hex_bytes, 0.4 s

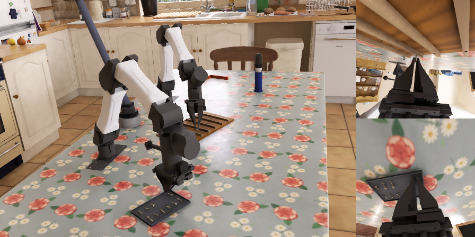R -80 605 926, 3 100 -3, 73 0 68, 7. L 32 592 1330, -2 70 -71, 100 1 -2, 6. Camera 1389, -3 38 92, 100 7 0

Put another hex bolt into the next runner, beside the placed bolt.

809801849800800800E668177FD81180780D7FBB7F
